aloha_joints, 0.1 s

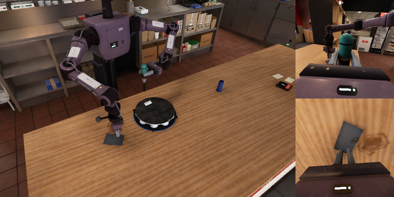R joints 76 49 -88 65 -76 -6 39, 562 -373 61, 4 -1 -100, -92 40 -4, 13. L joints 80 50 -111 107 18 39 -106, 442 -40 285, -8 -100 5, -100 8 0, 36. Torso joints 718. Base. Camera 1197 -748 928, -55 54 -64, 70 71 0
[1.393, 0.879, -1.938, 1.863, 0.309, 0.686, -1.859, 0.32, 1.322, 0.851, -1.536, 1.134, -1.327, -0.099, 0.676, 0.12, 0.718, 0.000, 0.000, 0.000]

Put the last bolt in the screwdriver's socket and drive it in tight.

[1.393, 0.880, -1.937, 1.864, 0.310, 0.686, -1.858, 0.01, 1.299, 0.860, -1.507, 1.148, -1.336, -0.120, 0.829, 0.12, 0.718, 0.000, 0.000, 0.000]
